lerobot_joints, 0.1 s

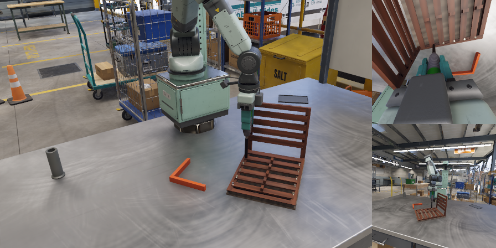R joints 27 39 38 125 -47 31 9, 384 -3 160, 0 0 -100, 61 -79 0, 30. Camera 1164 -625 656, -80 40 -44, 47 88 -6
{"j1.pos": 27.2, "j2.pos": 38.8, "j3.pos": 37.9, "j4.pos": 125.3, "j5.pos": -47.3, "j6.pos": 31.4, "j7.pos": 9.2, "grip.pos": 32}

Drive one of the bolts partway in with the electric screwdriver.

{"j1.pos": 27.0, "j2.pos": 38.8, "j3.pos": 37.7, "j4.pos": 125.4, "j5.pos": -47.6, "j6.pos": 31.1, "j7.pos": 9.4, "grip.pos": 0}
